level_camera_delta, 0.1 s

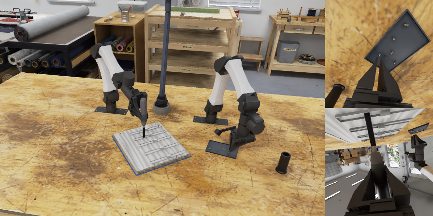R -77 662 1082, 57 30 -77, 80 0 60, 31. L 341 766 982, 0 100 0, -13 0 99, 9. Camera 798, 1 49 87, 100 -2 0

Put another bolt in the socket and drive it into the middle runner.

R500500500500500500495 L500500500500500500500
